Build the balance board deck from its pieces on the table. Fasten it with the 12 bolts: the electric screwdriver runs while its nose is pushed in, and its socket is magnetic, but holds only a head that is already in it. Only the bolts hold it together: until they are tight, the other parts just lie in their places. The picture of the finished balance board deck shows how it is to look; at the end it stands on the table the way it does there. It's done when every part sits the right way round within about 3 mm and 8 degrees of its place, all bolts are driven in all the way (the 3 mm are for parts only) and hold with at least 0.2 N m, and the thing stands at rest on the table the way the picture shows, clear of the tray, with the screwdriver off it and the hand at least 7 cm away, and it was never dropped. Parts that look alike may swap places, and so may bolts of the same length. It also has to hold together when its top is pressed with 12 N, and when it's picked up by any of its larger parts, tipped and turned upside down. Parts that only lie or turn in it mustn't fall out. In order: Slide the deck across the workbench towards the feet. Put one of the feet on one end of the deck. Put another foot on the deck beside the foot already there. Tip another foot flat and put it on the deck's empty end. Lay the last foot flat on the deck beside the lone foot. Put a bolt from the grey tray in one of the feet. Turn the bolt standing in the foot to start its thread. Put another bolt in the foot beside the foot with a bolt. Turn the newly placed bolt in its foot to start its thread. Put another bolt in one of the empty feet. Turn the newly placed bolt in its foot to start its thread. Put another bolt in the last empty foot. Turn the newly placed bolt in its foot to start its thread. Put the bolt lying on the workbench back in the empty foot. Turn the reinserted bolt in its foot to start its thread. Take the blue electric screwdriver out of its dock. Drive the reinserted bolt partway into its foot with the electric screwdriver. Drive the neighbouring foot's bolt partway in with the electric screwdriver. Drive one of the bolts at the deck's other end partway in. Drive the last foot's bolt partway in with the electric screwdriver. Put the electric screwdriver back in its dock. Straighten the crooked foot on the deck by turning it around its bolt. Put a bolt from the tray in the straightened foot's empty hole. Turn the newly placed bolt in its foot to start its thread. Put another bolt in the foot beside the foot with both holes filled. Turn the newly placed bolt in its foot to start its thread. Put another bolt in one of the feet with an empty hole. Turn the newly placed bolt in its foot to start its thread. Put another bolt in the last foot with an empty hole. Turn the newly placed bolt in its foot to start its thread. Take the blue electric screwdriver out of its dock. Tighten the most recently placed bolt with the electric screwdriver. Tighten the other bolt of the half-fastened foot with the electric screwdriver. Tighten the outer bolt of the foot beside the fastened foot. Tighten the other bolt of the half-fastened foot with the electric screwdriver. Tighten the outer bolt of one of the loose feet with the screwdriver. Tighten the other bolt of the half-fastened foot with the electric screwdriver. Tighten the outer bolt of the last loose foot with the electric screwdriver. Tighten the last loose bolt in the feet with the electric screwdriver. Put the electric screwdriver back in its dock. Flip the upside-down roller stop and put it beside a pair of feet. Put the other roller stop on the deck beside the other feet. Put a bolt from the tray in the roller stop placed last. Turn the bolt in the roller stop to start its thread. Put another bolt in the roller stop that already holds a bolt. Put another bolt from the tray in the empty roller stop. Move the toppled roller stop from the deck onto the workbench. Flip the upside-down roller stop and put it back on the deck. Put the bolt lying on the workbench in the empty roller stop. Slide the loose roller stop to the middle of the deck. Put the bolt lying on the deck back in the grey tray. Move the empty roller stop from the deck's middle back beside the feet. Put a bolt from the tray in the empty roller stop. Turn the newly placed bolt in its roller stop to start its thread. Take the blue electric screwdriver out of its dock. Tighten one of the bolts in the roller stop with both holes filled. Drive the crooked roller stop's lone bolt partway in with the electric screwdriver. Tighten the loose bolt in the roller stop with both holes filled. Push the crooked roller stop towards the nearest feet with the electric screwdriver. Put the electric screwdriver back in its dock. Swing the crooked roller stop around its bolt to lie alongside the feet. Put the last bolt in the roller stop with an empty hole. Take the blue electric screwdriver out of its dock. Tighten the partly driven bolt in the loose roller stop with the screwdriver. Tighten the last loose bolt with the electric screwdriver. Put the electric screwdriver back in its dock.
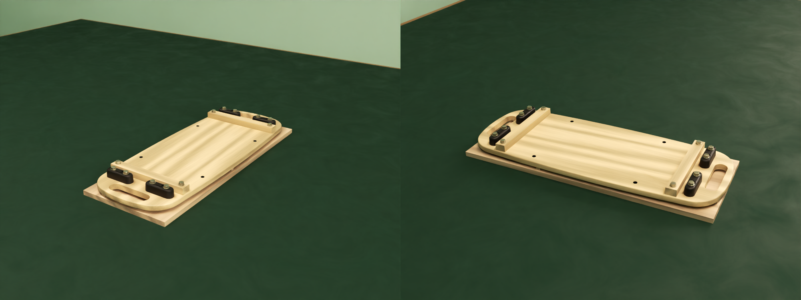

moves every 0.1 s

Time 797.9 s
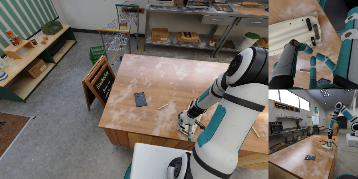C551 R590706337499600501402499518017t500484632i613463629m510513633r490513632l388464629e575547304

R498506502499479498500
R499504501499487499500
R500502500500493500500
R500500499500497500500
hold
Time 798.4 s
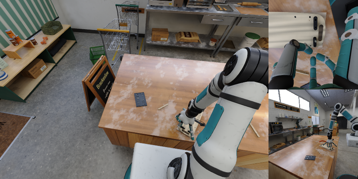C551 R589707337500600500400500500017t500484632i613463629m510513633r490513632l388464629e575549307

hold
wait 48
Rt500499500m501501500
R500500499500513500500t500495500m503504500r498503500
R501501498500531500500t500494500r497504500
R502502497501541500500
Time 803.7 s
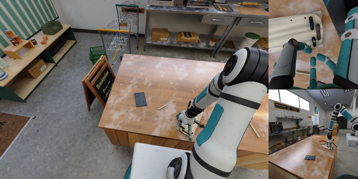C551 R589708337500600500402500522023t500480632i613463629m511516633r489515632l388464629e575549307

R502502496501544500500
R502502497500544500500m501501500
R503502497500544500500
R503501497500544500500
R502501496500544500500
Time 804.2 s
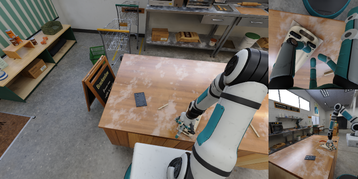C551 R590709336500600500450500587028t500478632i613463629m513518633r487517632l388464629e576549307

R502501496500544500500
R502502496500544500500
R502501497500544500500
R502501497500544500500
R502503498500538500500
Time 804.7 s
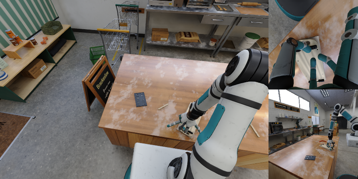C551 R591710334500600500530500595028t500478632i613463629m513518633r487517632l388464629e577550307

R501507498500530500500
R501511499500518500500
R500514499
R500510499500501500500
R500504499
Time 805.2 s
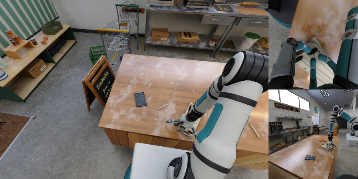C551 R592716334500600499557501582028t500478632i613463629m513518633r487517632l388464629e580555311

hold
hold
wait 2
R500500499
R500502499501500500500
R500504499
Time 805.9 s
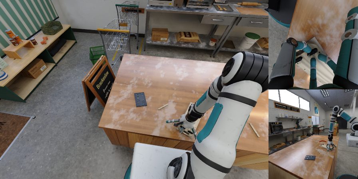C551 R592717334500600500557500582028t500478632i613463629m513518633r487517632l388464629e580555312

R500505498
hold
R500501499
hold
Rt500504500m498497500r502497500
Rt500505500m497496500r503496500
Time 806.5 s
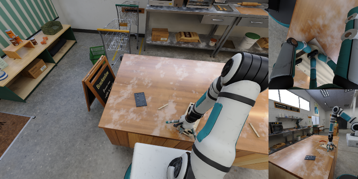C551 R592718334500600500557500582027t500478632i613463629m513517633r487517632l388464629e581556313

Rm497496500
Rt500504500m497496500r503496500
Rt500504500m497496500r503496500
Rt500504500m497496500r503496500
Rt500504500m497496499r503496500
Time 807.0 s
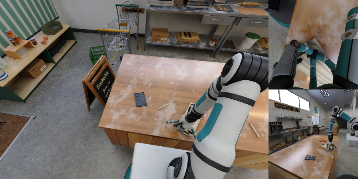C551 R592718334500600500557500582012t500485632i613463629m508511633r492511633l388464629e581556313

Rt500505500
Rt500501499i498501502r501499499l501500501
Ri496501504m499499498l504501504
Ri495502505r500499498l505501504
Rt500503499m499497499r501498499l506502505
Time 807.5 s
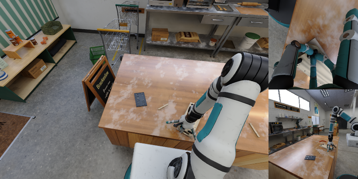C551 R592718334500600500557500582009t500487632i611464631m507510633r493510633l389464631e581556313

hold
Rl504502504
Rt500503498r502498498l504501503
Rm499498498
Ri499500500l500500499
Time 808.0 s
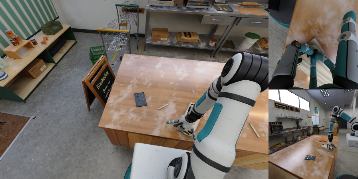C551 R592718334500600500557500582009t500487633i608465634m507510633r493510633l397466637e580556313

Rl501500500
R501499499500503500500r501497498
R501499498500506500500i496501503
R500500498500505500500
hold
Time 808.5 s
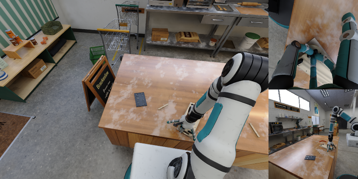C551 R592718333500600500562500579009t500487633i604466636m507510633r493510633l398466637e581556312

R500499499
hold
hold
Rr501498499
Rt500501499m499499499r500499499
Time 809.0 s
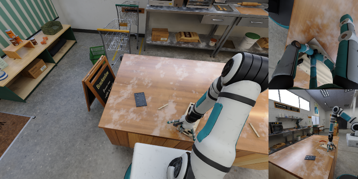C551 R592718333500600500562500579009t500487633i602467638m507510633r493510633l398466637e581556312

Rt500499500m500501500r500501500
hold
Rt500499500m501501500r499501500
Rt500498500m501501500r499501500
Rt500496500i505498496m503504500r497504500l495499496
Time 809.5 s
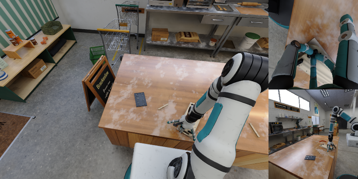C551 R592718333500600500562500579011t500486633i602467638m508511633r492511633l398466637e581556312

Rt500493500i508498494m505506500r495506500l493498495
Rt500493500i509497493m505506500r495506500l491498494
Rl494498495
Rt500498500i503499497l496499497
hold
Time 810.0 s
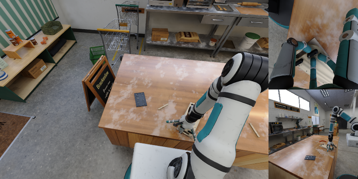C551 R592718333500600500562500579027t500478633i611464631m513517633r487517633l389464631e581556312

Ri502499498
R500495499i503499497
R500489499
R500483500
R499479500t500501500i501500499m499499500r501499500
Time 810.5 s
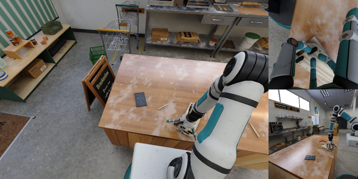C551 R592714334500600500562500579028t500478633i612464630m513518633r487518633l387464629e579553310

R499482501500489500500t500505500m497496500r503496500
R498488502500473500500t500505500
R498494502500462500500t500503498m498497498r502498498
R498498501500457500500t500509493i499500500m495492494r506493494l503501502
R499499500500456500500t500514489i496501503m492489490r508489490l506502505
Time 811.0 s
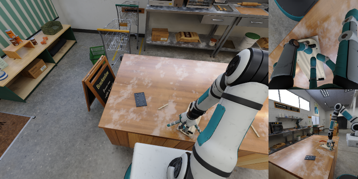C551 R591708335500600500515500599016t500484631i610464632m510513631r490514631l388464630e576549306

R499499500500455500500i494502505m493490492r507490492l506502505
R499499501500455500500t500494505i499500501m503504504r497504504l500499500
R499499501500455500500t500490508i509497492l495498496
R499500501500455500500
R499500501500455500500t500497503i507498494m501504503
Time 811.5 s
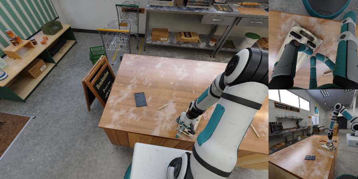C551 R590708336500600500436500577015t500484631i609465633m510512631r491513631l389463630e576549307

R499499500500455500500i504499496
R499499500500456500500r500500501
R499499501500461500500
R498497502500469500500i503499497
R498497501500479500500i502499498
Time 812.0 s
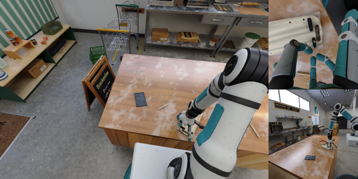C551 R589708336500600500401500513017t500484633i610464632m509514633r490513633l388463629e575549307

R499498501500487500500
R500499500500494500500i503499497
R500499500500498500500
hold
hold
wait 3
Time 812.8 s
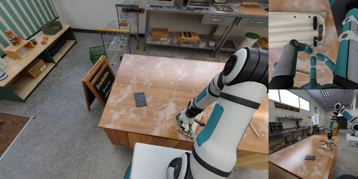C551 R589708337500600500400500501017t500484633i611464631m509514633r490513633l387463629e575549307

hold
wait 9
R502501497501494500500m500499500
R506504493501477500500
R509507489500461500500
R511508487500455500500
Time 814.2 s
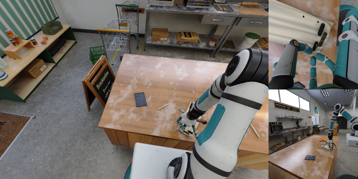C551 R592710334500600500408500462016t500484633i611464631m510513633r490513633l387463629e577550307

R509509487500460500500
R506509492500474500500
R502508496500488500500
R501504498
hold
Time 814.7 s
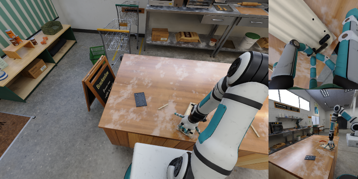C551 R594714331500600500425500434016t500484633i611464631m509513633r490513633l387463629e581553308

hold
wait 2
R500500500
R500502499
R499503499
R499503499
